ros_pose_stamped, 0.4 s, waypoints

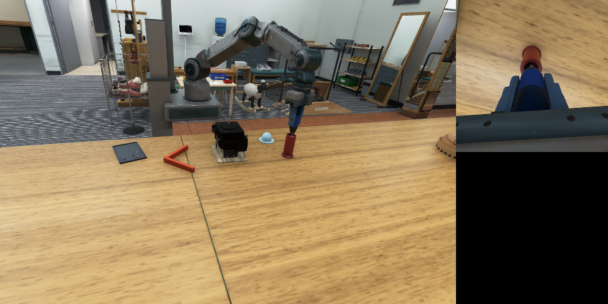R 327 -598 149, -1 1 -100, 92 40 -1, 33. Base. Camera -184 -1333 458, 28 84 -47, 95 -29 6
pose: {position: {x: 0.3266, y: -0.5978, z: 0.1487}, orientation: {x: -0.547, y: -0.837, z: 0.001, w: 0.006}}
gripper: {position: 0.0332}
base: {forward: 0.0000, left: 0.0000, turn_left: 0.000}

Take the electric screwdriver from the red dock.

pose: {position: {x: 0.3184, y: -0.5981, z: 0.2152}, orientation: {x: -0.547, y: -0.837, z: 0.001, w: 0.005}}
gripper: {position: 0.0232}
base: {forward: 0.0001, left: 0.0000, turn_left: 0.000}
